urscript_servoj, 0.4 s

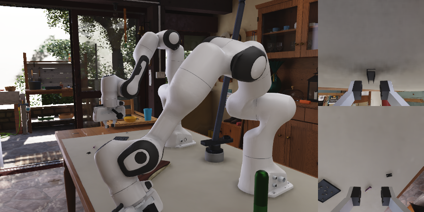R joints 2 -6 1 154 0 32 72, 470 -343 170, 1 0 -100, 94 35 1, 29. L joints -33 43 26 108 -52 63 -24, 593 510 26, -33 40 -86, -77 -63 0, 26. Camera 863 1145 487, -42 -90 -14, -90 43 -1
servoj([0.0305, -0.1111, 0.0127, 2.6882, 0.0050, 0.5633, 1.2514]) # right
rq_move(163) # right
servoj([-0.5790, 0.7475, 0.4547, 1.8922, -0.9048, 1.0962, -0.4220]) # left
rq_move(174) # left

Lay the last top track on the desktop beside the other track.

servoj([-0.5871, 0.7603, 0.4555, 1.8942, -0.9208, 1.0872, -0.4137]) # left
